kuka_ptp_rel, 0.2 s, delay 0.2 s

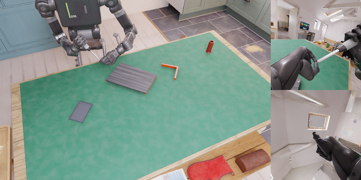R joints -15 -1 -27 117 144 -46 -44, 262 36 1097, -20 75 63, 88 -14 46, 0, tips 64 96 80, 22 38 69, 5 37 69, -11 34 67, -28 42 72. L joints -9 27 -1 122 84 -53 1, 350 104 915, -6 -86 -51, -92 24 -30, 0, tips 18 -41 106, 19 -53 107, 7 -45 62, -10 -43 56, -22 -42 51. Torso joints 309. Base. Camera 1406 170 1826, -64 11 -76, 16 99 1

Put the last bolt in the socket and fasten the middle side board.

; hold
